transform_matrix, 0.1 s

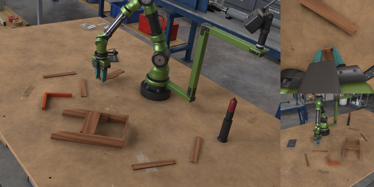R 221 -207 807, -5 -1 -100, 17 -99 0, 36. Camera 1159 1131 1696, -59 -63 -51, -77 62 11
matrix: 0.984 0.169 -0.049 0.221 0.169 -0.986 -0.013 -0.207 -0.051 0.005 -0.999 0.807; gripper: 0.036

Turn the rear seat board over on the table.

matrix: 0.999 0.004 -0.051 0.216 0.004 -1.000 -0.005 -0.214 -0.051 0.005 -0.999 0.808; gripper: 0.030
